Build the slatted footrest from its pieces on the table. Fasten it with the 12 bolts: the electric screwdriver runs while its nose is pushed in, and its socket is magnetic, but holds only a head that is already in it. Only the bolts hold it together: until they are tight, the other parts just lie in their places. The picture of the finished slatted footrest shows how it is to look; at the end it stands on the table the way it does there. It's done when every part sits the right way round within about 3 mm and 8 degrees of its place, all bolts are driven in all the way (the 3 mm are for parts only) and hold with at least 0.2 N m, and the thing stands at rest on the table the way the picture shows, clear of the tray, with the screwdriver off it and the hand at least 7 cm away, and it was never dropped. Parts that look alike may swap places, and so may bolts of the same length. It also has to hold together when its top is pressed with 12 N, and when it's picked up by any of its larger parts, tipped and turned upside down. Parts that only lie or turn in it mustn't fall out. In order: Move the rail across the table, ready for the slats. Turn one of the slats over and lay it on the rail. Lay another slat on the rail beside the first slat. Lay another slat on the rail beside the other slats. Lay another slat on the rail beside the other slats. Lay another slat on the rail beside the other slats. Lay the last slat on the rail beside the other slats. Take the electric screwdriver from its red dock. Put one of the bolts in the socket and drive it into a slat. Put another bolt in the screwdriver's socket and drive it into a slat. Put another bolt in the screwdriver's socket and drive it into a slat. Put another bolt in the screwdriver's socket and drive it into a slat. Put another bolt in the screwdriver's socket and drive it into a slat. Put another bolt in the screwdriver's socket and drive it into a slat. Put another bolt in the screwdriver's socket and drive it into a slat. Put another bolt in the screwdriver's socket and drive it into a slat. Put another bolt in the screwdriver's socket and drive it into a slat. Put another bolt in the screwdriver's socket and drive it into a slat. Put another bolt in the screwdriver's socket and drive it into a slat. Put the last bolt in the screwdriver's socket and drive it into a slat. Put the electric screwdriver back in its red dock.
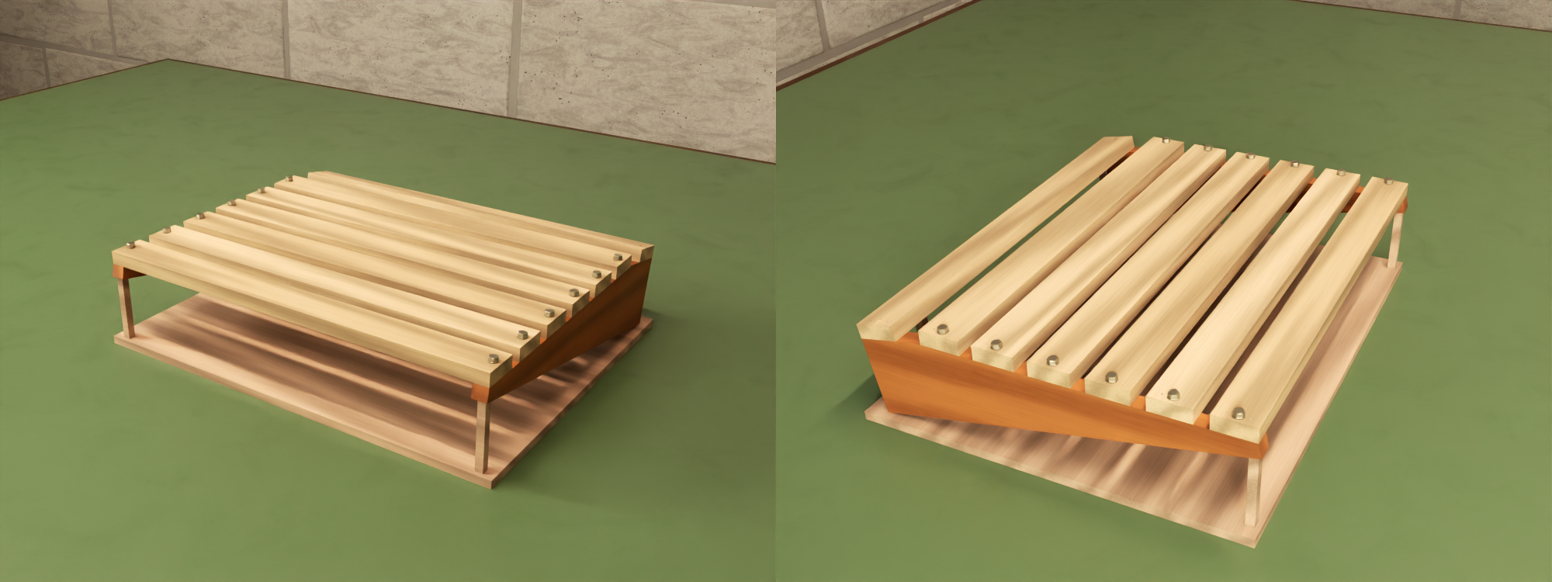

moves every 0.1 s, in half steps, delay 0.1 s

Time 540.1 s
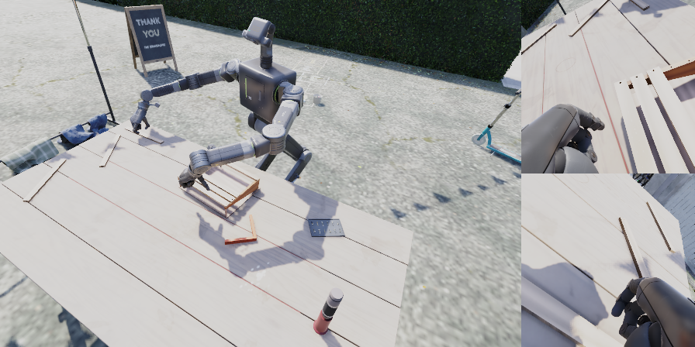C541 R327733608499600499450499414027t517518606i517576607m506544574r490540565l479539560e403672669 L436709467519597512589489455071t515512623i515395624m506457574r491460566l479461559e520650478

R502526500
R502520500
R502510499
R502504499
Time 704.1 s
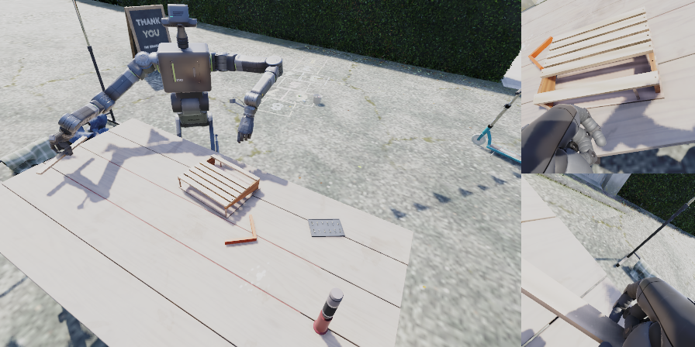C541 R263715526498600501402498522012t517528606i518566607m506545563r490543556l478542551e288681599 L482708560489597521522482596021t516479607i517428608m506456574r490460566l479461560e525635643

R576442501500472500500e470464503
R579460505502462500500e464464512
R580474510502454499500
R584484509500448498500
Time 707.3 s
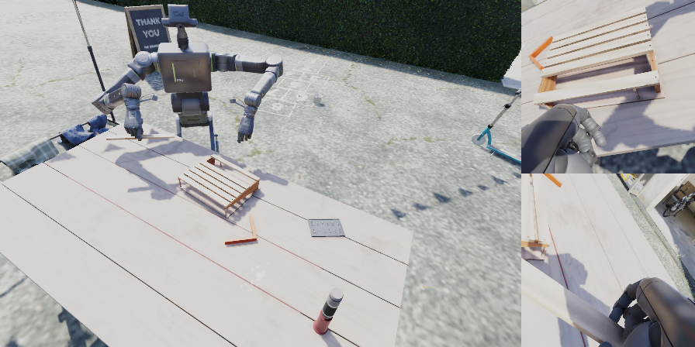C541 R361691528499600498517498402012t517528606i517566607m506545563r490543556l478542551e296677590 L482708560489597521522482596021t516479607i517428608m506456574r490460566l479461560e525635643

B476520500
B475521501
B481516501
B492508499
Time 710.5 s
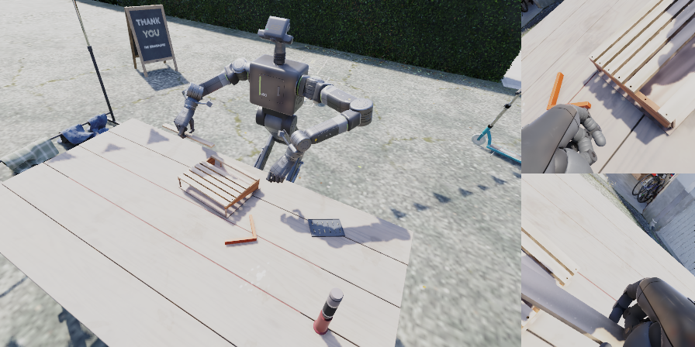C541 R416692537498600500446499416012t516528607i518565607m506545563r490543556l478542551e411677627 L527708479506597523581482556021t516479607i517428608m506456574r490460566l479461560e615635509

B508528480
B506522484
B504516488
B502509493
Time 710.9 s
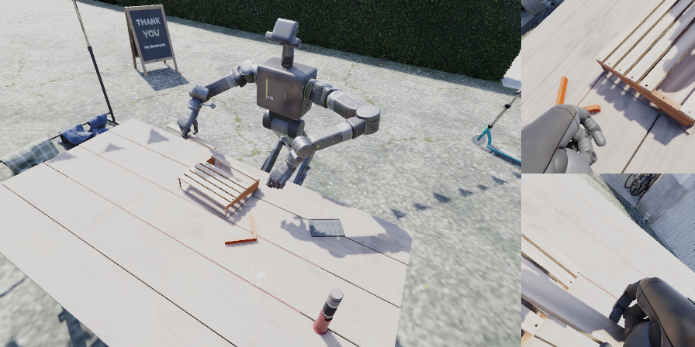C541 R420691536498600500441499419012t516528607i518565607m506545563r490543556l478542551e419677626 L527708471507597523584482551021t516479607i517428608m506456574r490460566l479461560e616635497

hold
hold
hold
hold
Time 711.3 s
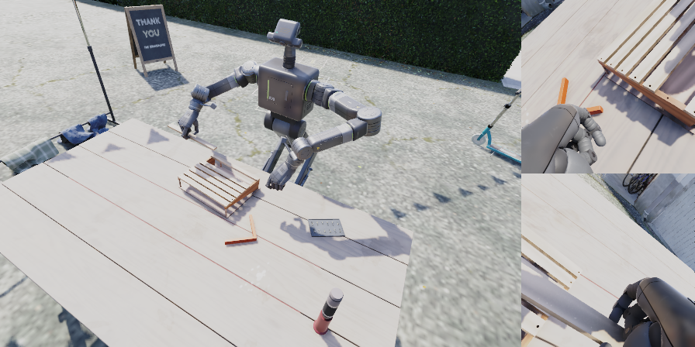C541 R420691536498600500441499420012t516528607i518565607m506545563r490543556l478542551e419677626 L526708470507597523584482551021t516479607i517428608m506456574r490460566l479461560e616635496

hold
hold
hold
hold
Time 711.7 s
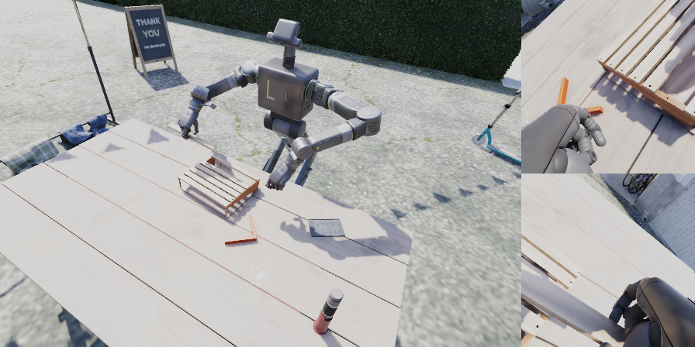C541 R420691536498600500441499420012t516528607i518565607m506545563r490543556l478542551e419677625 L527708470507597523584482551021t516479607i517428608m506456574r490460566l479461560e616635496

Rt501506498
Ri501494497
hold
hold
hold
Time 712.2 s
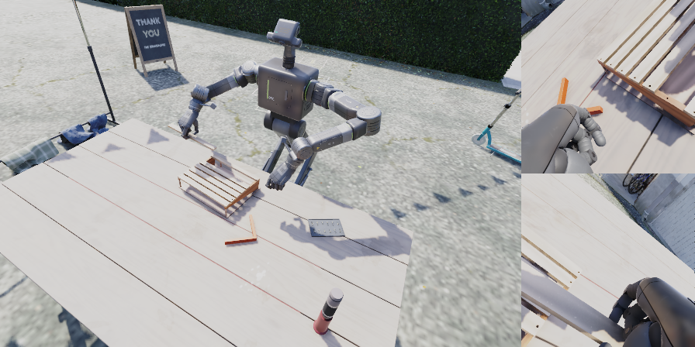C541 R420691536498600500441499420012t517528607i518565607m506545563r490543556l478542551e419677625 L526708470507597523584482551021t516479607i517428608m506456574r490460566l479461560e616635496

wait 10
Rt500506498
hold
hold
hold
hold
Le504516501
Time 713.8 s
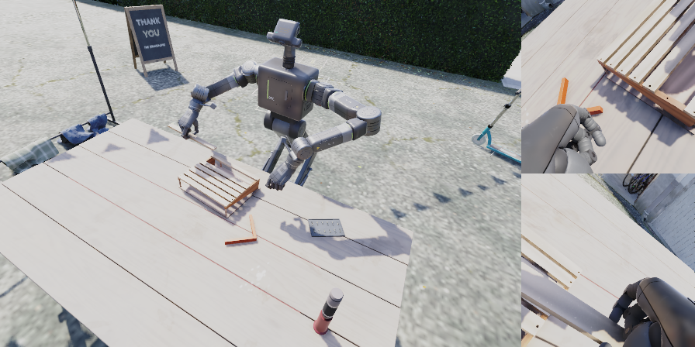C541 R420691536498600500441499420012t516528607i518565607m506545563r490543556l478542551e419677625 L526708470507597523584482551021t516479607i517428608m506456574r490460566l479461560e616635496

Le506530501
Le508538502
Le508538502
Le505540503
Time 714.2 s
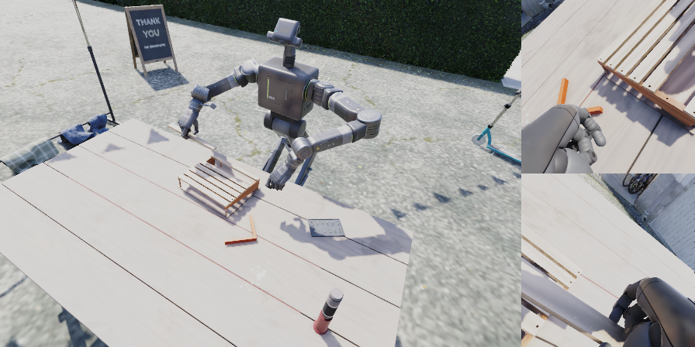C541 R420692536498600500441499420012t516528607i518565607m506545563r490543556l478542551e420677626 L526708470507597523584482551021t516479607i517428608m506456574r490460566l479461560e617640497

Le505538503
Le503536505
Le501540504
Le501536504
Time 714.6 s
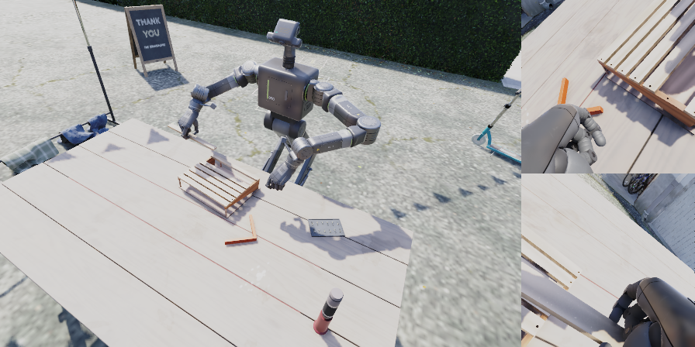C541 R420692536498600500441499419012t516528607i518565607m506545563r490543556l478542551e419677626 L527708470507597523584482551021t516479607i517428608m506456574r490460566l479461560e619649498

Le499532504
hold
hold
hold
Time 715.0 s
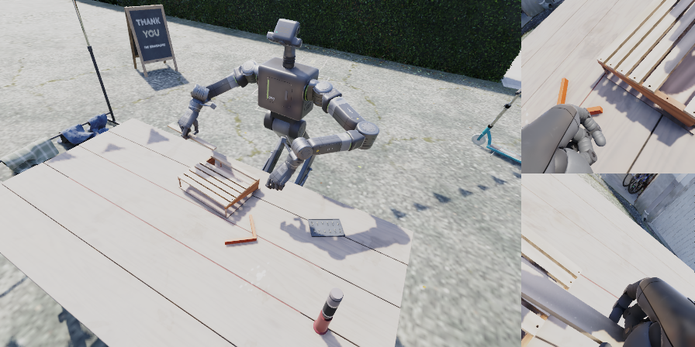C541 R420691536498600500441499420012t516528607i518565607m506545563r490543556l478542551e419677626 L526708470507597523584482551021t516479607i517428608m506456574r490460566l479461560e619653498

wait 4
R502496500 L500496502t500503500i500497500
R505494497500502494500 L493494502506496501500t500504500i500496500
R509492488497506487500 L483490504511490505500
R515490475496510476500 L468486504520482509500
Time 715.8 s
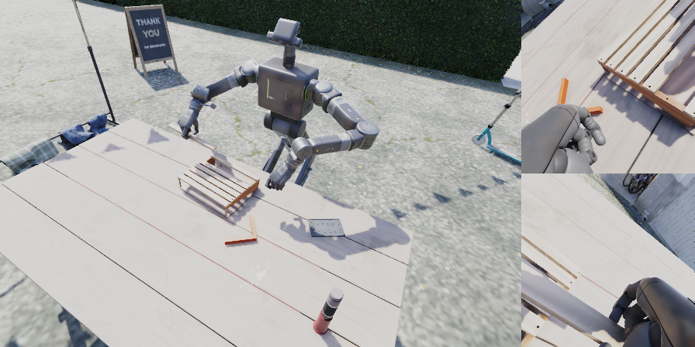C541 R421691535501600500440500420012t516528607i518565607m506545563r490543556l478542551e420677624 L526707470506597525584481552026t516482607i517425608m506456574r490460566l479461560e617653498

R520486462494514467500 L455480505530476512500
R525482451492518459500 L445476507540470514500
R530480446491520452500 L440474510543466517500
R534482445490522450500 L439474514545462517500
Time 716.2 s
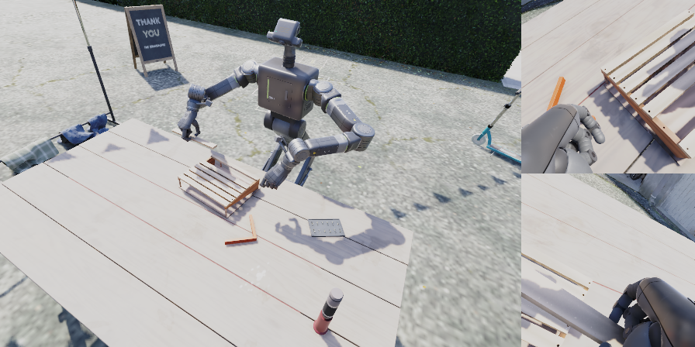C541 R426689526524597494433512427012t516528607i518565607m506545563r490543556l478542551e423679614 L516704472492588546575475561027t516483607i517424608m506456574r490460566l479461560e611656495

R534482447490522450500 L439472514545462517500
R536482447490522450500 L438470515547462518500
R536482445490522450500 L436470515547462518500
R534484445490522450500 L437472513547462518500
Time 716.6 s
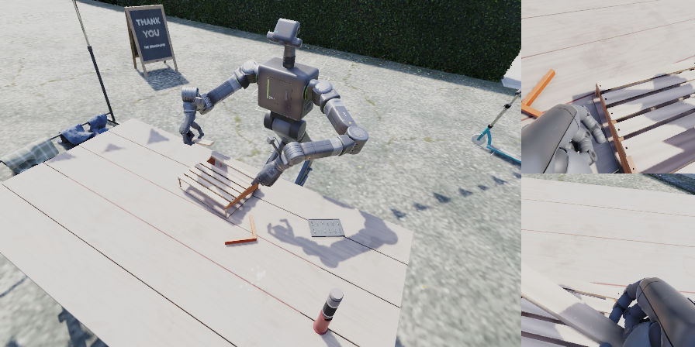C541 R434685515554582482430532436012t516528607i518565607m506545563r490543556l478542551e428682605 L503698475467568566562462569027t516483607i517424608m506456574r490460566l479461560e605659494

R533486444488522450500 L437474513547462518500
R532486446490522450500 L436474515545462517500e480516497
R534484445490522450500 L434474518545462517500
R534484447489522452500 L435472519545464517500
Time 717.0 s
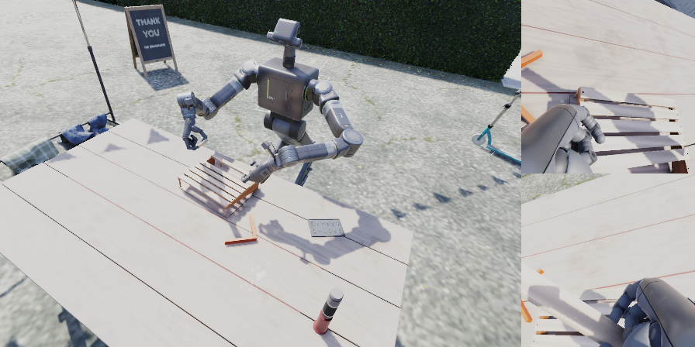C541 R442682502575557467436552443012t516528607i518565607m506545563r490543556l478542551e435686597 L489693478442540572549446569027t516483607i517424608m506456574r490460566l479461560e601663494

R535484449490522450500 L437474519545464517500
R540486448490522450500 L442476518541466517500
R542486449489522452500e533518482 L449480516533472515500
R541488452490520456500e518510494 L462486511524480510500
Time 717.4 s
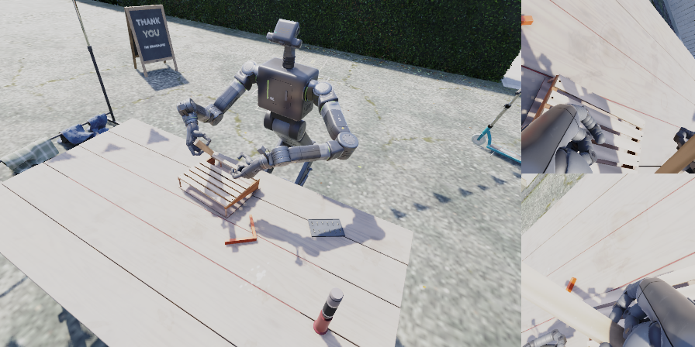C541 R450678491584527452448568448012t516528607i518565607m506545563r490543556l478542551e443691592 L476687481423512563540432561027t516483607i517424608m506456574r490460566l479461560e597666494

R533490459493516463500e504502501 L477490509517486506500
R521492472495512472500e500500500 L490494506
R513494483496508483500
R505496495498504491500
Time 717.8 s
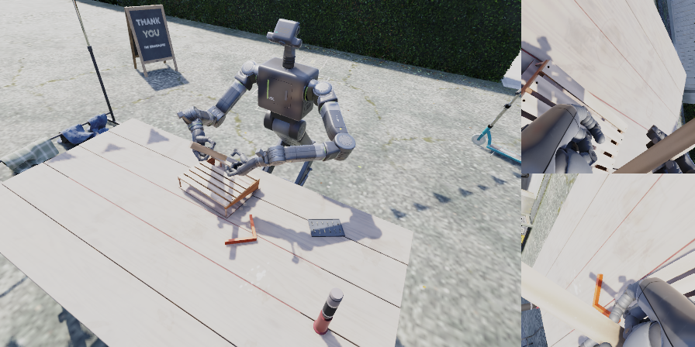C541 R456676483582506443459576449012t516528607i518565607m506545563r490543556l478542551e444691592 L471685483418502557538427557027t516483607i517424608m506456574r490460566l479461560e596667494

hold
R500496502
hold
hold
hold
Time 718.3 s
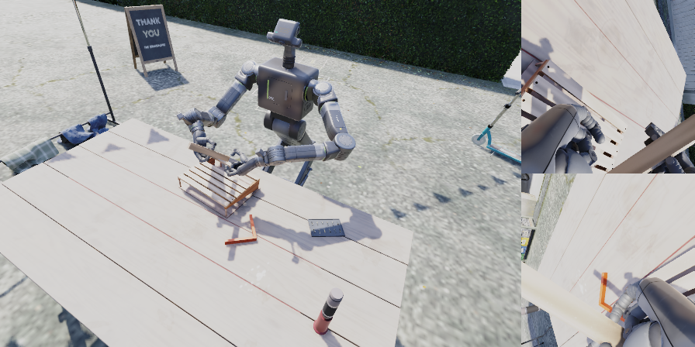C541 R457676481581503442461577449012t516528607i518565607m506545563r490543556l478542551e444691592 L471685482418502557538427557027t516483607i517424608m506456574r490460566l479461560e596667494

hold
hold
hold
hold
hold
hold
hold
hold
L500498502
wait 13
L495498505
L487498509500498502500
L477498517501498502500
L469498523501498502500
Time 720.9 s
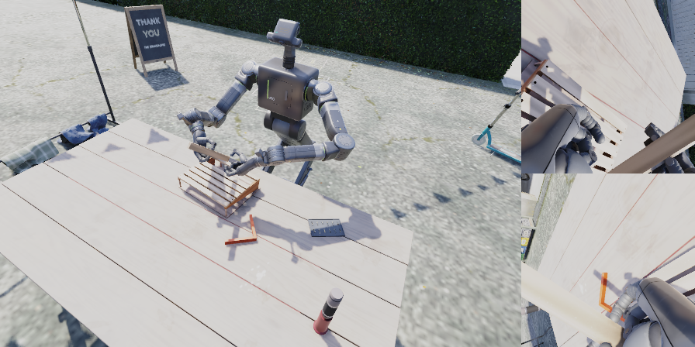C541 R457676481581503442461577449012t516528607i518565607m506545563r490543556l478542551e444691592 L470685483418502557538428558027t516483607i517424608m506456574r490460566l479461560e594667494

L462500530501498504500e472498495
Rt501506498 L460500529501496504500
L462498530
L467496527500498502500
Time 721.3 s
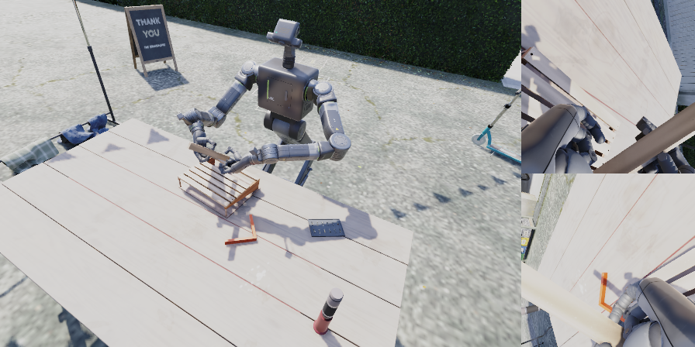C541 R457676481581503442461577449012t516528607i518565607m506545563r490543556l478542551e444692592 L462686488417499555539428557027t516483607i517424608m506456574r490460566l479461560e589666494

L472498522
L477498517
L484498513
L490496508
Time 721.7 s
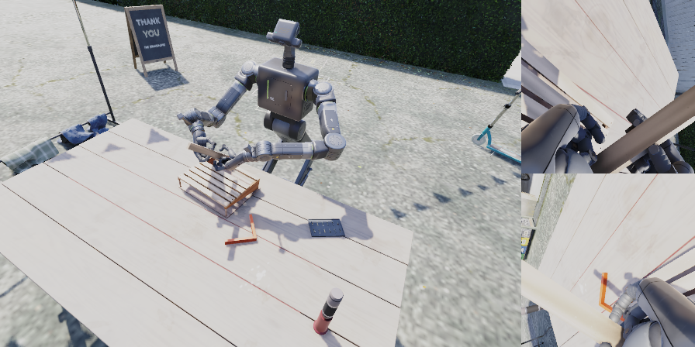C541 R457676481581503442461577449012t517528607i518565607m506545563r490543556l478542551e444692592 L456686492416499555539428558027t516483607i517424608m506456574r490460566l479461560e585666493

hold
hold
hold
Lt500496500i500504500
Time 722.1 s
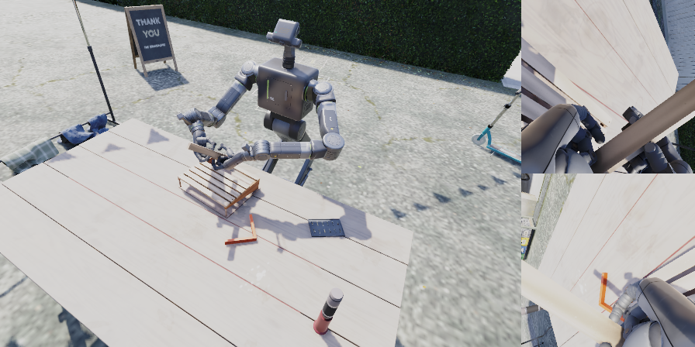C541 R457676481581503442461577449012t517528607i518565607m506545563r490543556l478542551e444692592 L456685492416499555539428558027t516483607i517424608m506456574r490460566l479461560e584666493

Lt500494500i500505500
Li500505500
Li500504500
hold
hold
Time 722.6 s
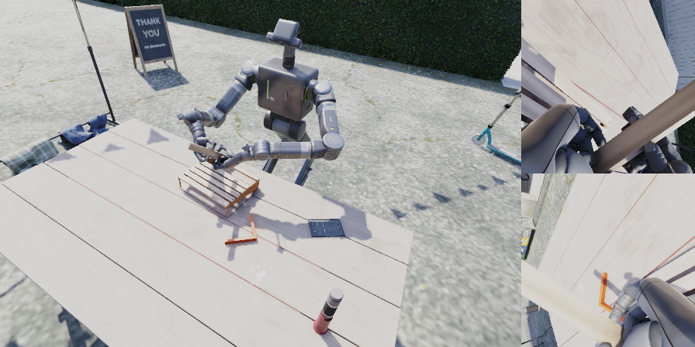C541 R457676481581503442461577449012t517528607i518565607m506545563r490543556l478542551e444692592 L456685492416499555539428558018t516476607i517431608m506456574r490460566l479461560e584666493

Lt501498500i501503500
hold
Lt500497500i500502500
Lt500500499i500502499
Lt500498498i500504498m500500498r500500499l500500498
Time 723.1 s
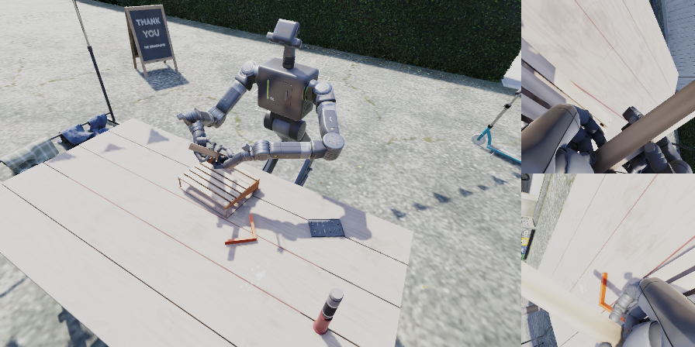C541 R457676481581503442461577449012t517528607i518565607m506545563r490543556l478542551e444692592 L456685492416499555539428558014t517474607i517433608m506456574r490460566l479461560e584666493

Lt500495498i501507497m500500497r500500497
Lt501492498i502508497m500500497l501500497
Li501507497m500500497r500500497
Lt501491497i501508497m500500497r500500497l501499497
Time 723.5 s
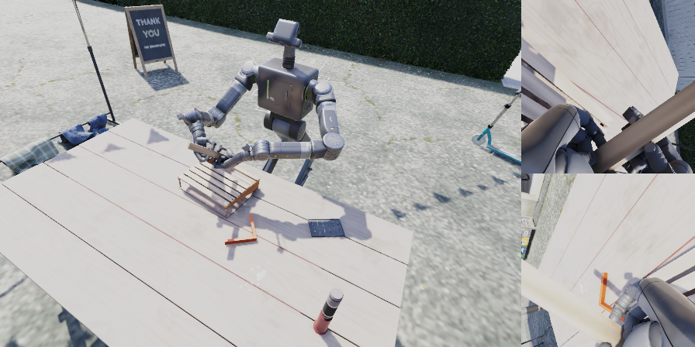C541 R457676481581503442461577449012t517528607i518565607m506545563r490543556l478542551e444692592 L456685492416499555539428558012t517473606i518436607m506456571r490460563l479461557e584666493

Lm500500497
Lm500500497r500500497l500500498
Li502509497m500500497r500500497l500500498
Lm500500497l500500498
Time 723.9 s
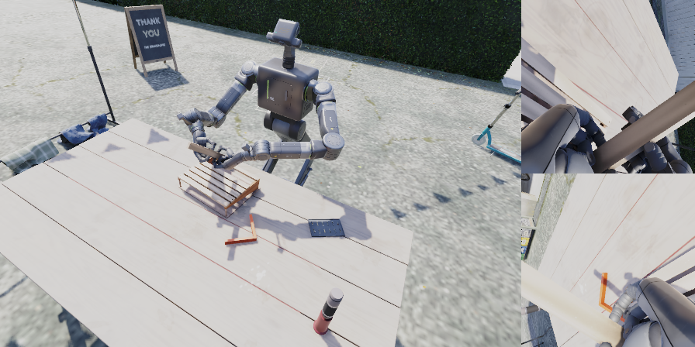C541 R457676481581503442461577449012t517528606i518565607m506545563r490543556l478542551e444692592 L456685492416499555539428558011t517472606i518436607m506456567r490460559l479460554e584666493

Lm500500497r500499497l500499498
Ll500499498
Lm500499498
Lr499499499l500499499
hold
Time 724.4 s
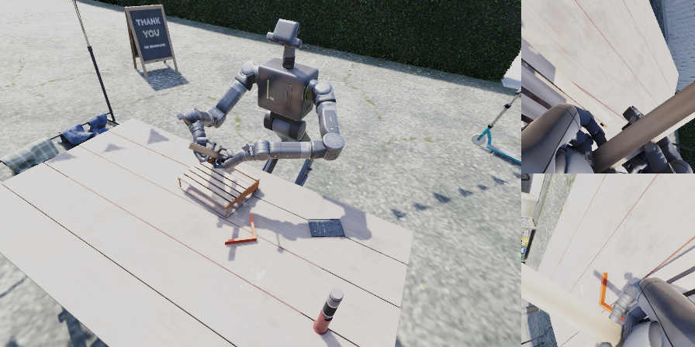C541 R457676481581503442461577449012t516528606i518565607m506545563r490543556l478542551e444692592 L456685492416499555539428558011t517472606i518436608m506456563r490459557l479459551e584666493

Lr499498499
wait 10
Lt501493497
hold
hold
hold
hold
hold
hold
hold
hold
hold
Rt501504498i501496498
Rt500502499i500498499
Rt500499500i500501500
Rt500498500
Rt500497500i500502500
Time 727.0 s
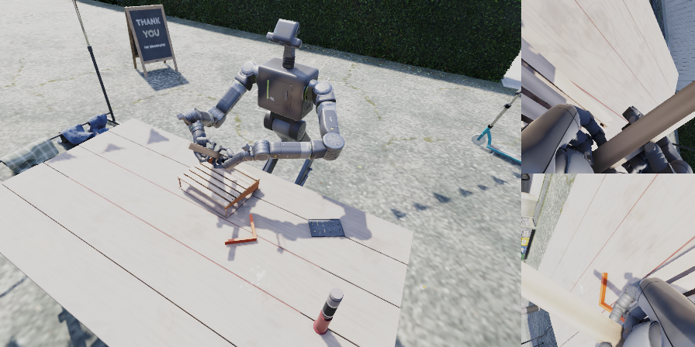C541 R457676481581503442461577449013t517528606i517567607m506545563r490543556l478542551e444692592 L456685492416499555539428558011t517472606i518436608m506455563r490457556l478458551e584666493

hold
Rt499498500i499502500
Rt499494500i499506500m500499504r500498502l500499501 Lt501493497
Rm500498507r501497504l501498505
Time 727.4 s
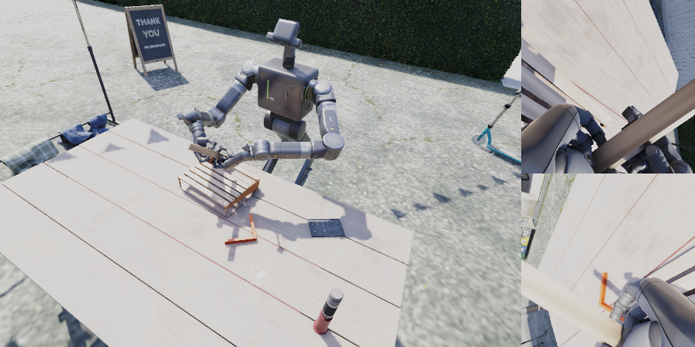C541 R457676481581503442461577449017t516525606i517569607m506545563r490543556l478542551e444692592 L456685492416499555539428558011t518472606i518436608m506455563r490457556l478458551e584666493

Rt500496500m500498507r500498506l500499503
Rm500500506l501498505
Rm500500505r500500502l500499504
Rt500498500i500502500r500500502
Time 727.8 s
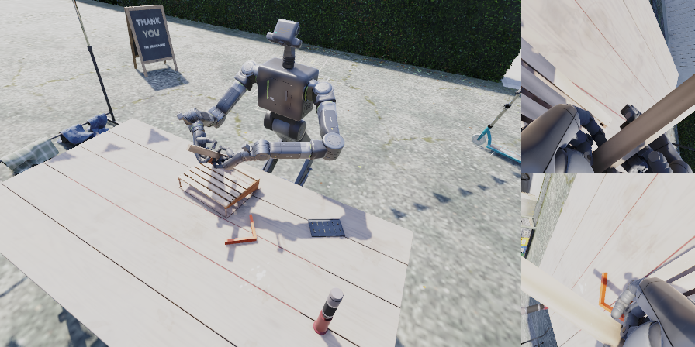C541 R457676481581503442461577449024t516520606i516574607m506543570r490540562l478540555e444692592 L456685492416499555539428558011t518472606i518436608m506455563r490457556l478458551e584666493

R499498506m500500502r500500502
R494498509t500498500i500502500r500500502l501500501
R484498515r500500502l501500501
R472498520r500500502
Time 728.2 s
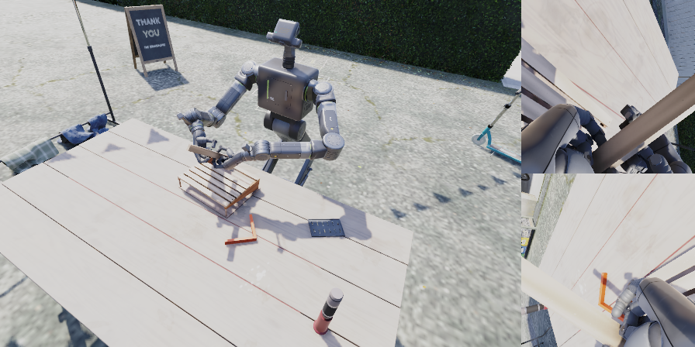C541 R456676482581503442461577449027t516518606i516576607m506543574r490540564l479539559e444692593 L456685492416499555539428558011t518472606i518436608m506455563r490457556l478458551e584666493

R458498529500498502500
R450498537499496504500
R449500541500488510500 L501498504498500500500
R456502543502480517500 L503500503496500499500
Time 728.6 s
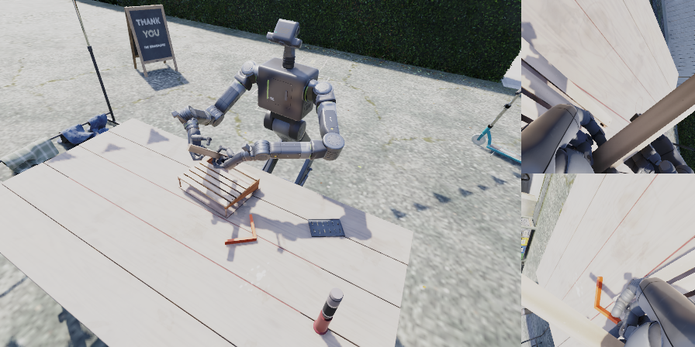C541 R449676487582503443461577449027t516518606i516576607m506543574r490540566l479539559e441691596 L456685492416499555539428558011t518472606i518436608m506455563r490457556l478458551e584666493

R463502540502470525500 L509502504487504495500
R468506537502462532500 L516506504478510488500
R472508536501458535500 L523508506468514482500i501510495
R474508537502456540500 L529514509458518477500
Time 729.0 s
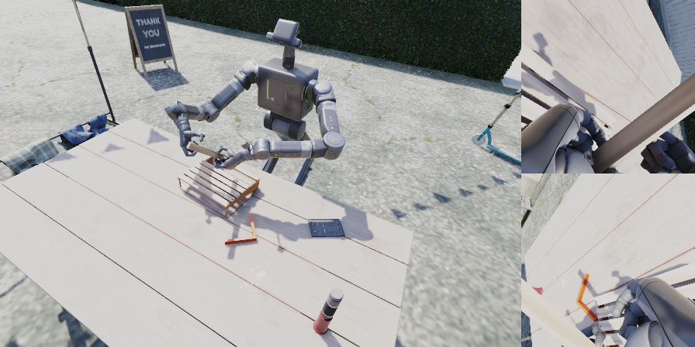C541 R440678496591520463460570441027t516518606i516576607m506543574r490540566l479539559e433683597 L458687493419509558538433563011t518472606i518436608m506455563r490457556l478458551e585663492

R477508535502454540500 L532514512452520476500
R479508536502454540500 L533516515449522475500
R481508534502456540500 L534516511449522473500i502509496e500456492
R481506534502456540500 L532518512449522473500
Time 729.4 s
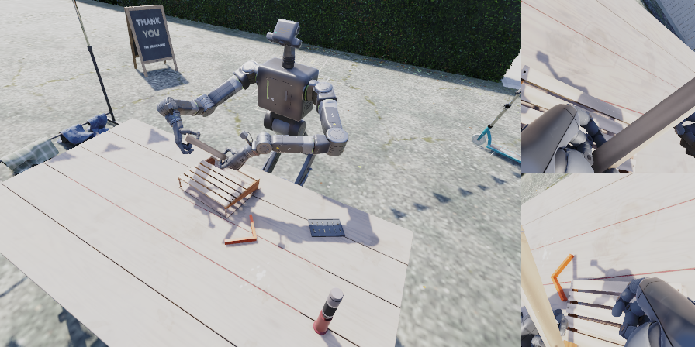C541 R435681503590542488462562431027t516518606i516576607m506543574r490540566l479539559e430675594 L464691494429537560537447576011t518472606i518436608m506455563r490457556l478458551e586658491

R481508536502454540500 L532518514449522473500
R481512536502454540500 L531520516447524472500i501510496
R483512537502454540500 L531518516447522472500
R483512537502454540500 L531520518449522473500
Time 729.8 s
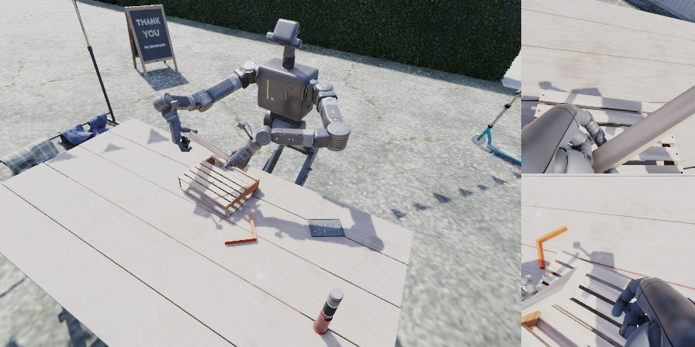C541 R430684512572567518471553420027t516518606i516576607m506543574r490540566l479539559e427666592 L472697495451573548543472586011t518472606i518436608m506455563r490457556l478458551e585649490

R483510535500456539500 L529520517449522473500e480470499
R483510535500456539500 L527522517451522473500
R483510537502456540500 L525526517454520476500t499493497
R483514541502454540500 L523536516460516480500
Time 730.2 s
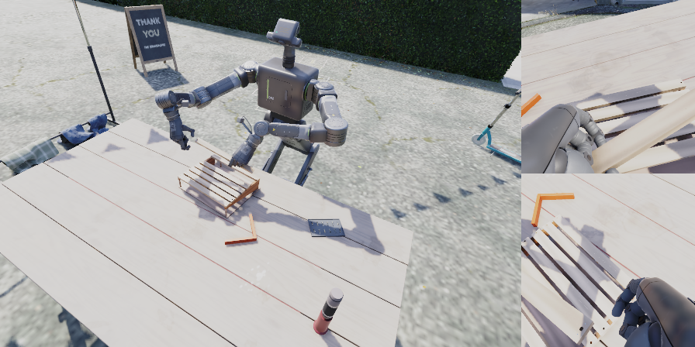C541 R425687520543583537484547413027t516518606i516576607m506543574r490540566l479539559e426663593 L478701497472593525553493585011t518472606i518436608m506455563r490457556l478458551e581644490

R484512539503454538500 L518536511471512484500
R486510540503456538500 L512536509482508489500
R487510536501460535500 L507530504491504494500
R490508532501466529500 L503522505
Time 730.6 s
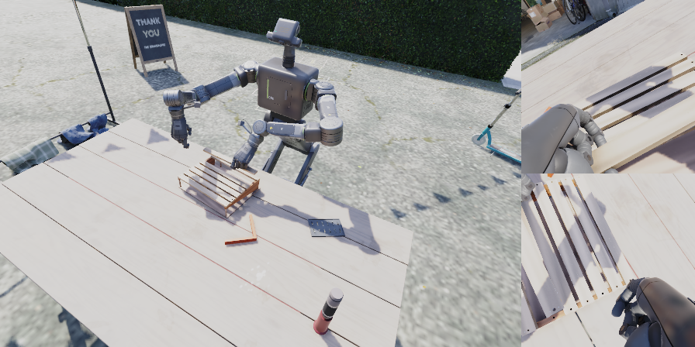C541 R420690527511588546497547412027t516518606i516576607m506543574r490540566l479539559e423663597 L481708498482598510559502581011t517471606i518436608m506455563r490457556l478458551e579646490

R492506525503474521500 L500510502
R496504516502484515500e490496514 Le496498499
R498502508
R500498502500498502500 L502498500
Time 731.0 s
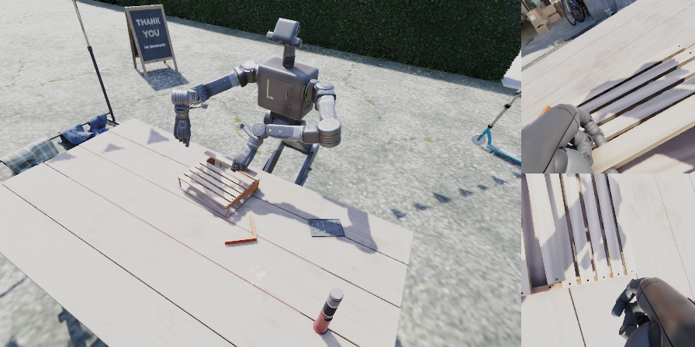C541 R417692532486587547506548413027t516518606i516576607m506543574r490540566l479539559e421663602 L481711499484598509559503581011t517471606i518436608m506455563r490457556l478458551e577647490

R502496500 Li502510495
hold
hold
hold
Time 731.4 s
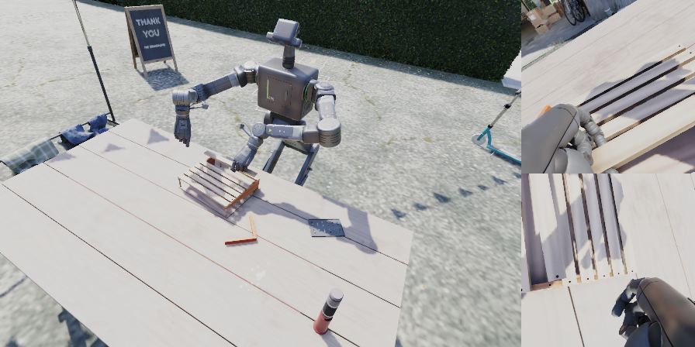C541 R417692532486587547506548412027t516518606i516576607m506543574r490540566l479539559e421663602 L481711499484598509559503581011t517472606i518436608m506455563r490457556l478458551e577647490

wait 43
R501498502
R497502505497500497500 L500502502498502501500
R491508510492500492500 L497508505498504501500
R485520517485500484500 L496516509496504501500
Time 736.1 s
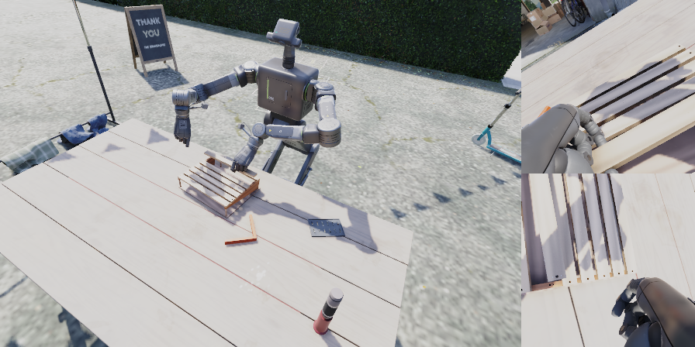C541 R417693532488589545507546411027t516518606i516576607m506543574r490540566l479539559e420664604 L481712499483598508560504580011t517472606i518436608m506455563r490457556l478458551e577648490

R480530524481500479500 L494522509496504501500
R471540532476502471500 L494526509496506501500
R468544535471502468500 L494526507496504499500
R471542534472502470500 L497520503497502497500
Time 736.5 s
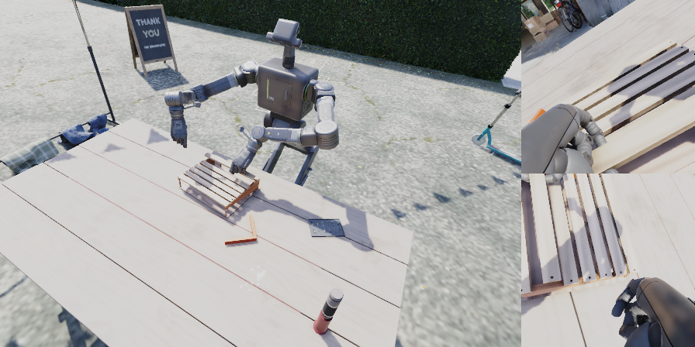C541 R412701537505595530514529405027t516518606i516576607m506543574r490540566l479539559e418671616 L479717500484598506563506578011t517472606i518436608m506455563r490457556l478458551e575651491

R476538529476500473500 L500516502495500497500
R483528518482500481500 L502510500493500494500e481496501
R491518512489502487500 L502508500492500490500
R497506505 L502504499491500487500
